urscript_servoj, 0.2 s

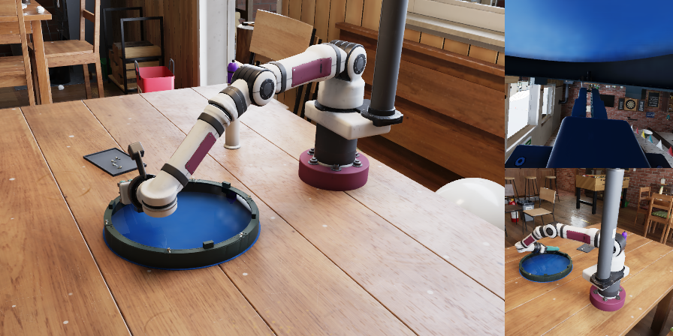R joints -19 85 45 -99 114 -84, 498 -54 54, -3 -95 -32, 100 -4 0, 6. Camera 787 1018 585, -44 -80 -41, -88 47 3
servoj([-0.3327, 1.4754, 0.7886, -1.7341, 1.9907, -1.4578])
rq_move(236)

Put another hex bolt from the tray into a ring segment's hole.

servoj([-0.3330, 1.4804, 0.7854, -1.7321, 1.9851, -1.4529])
rq_move(255)
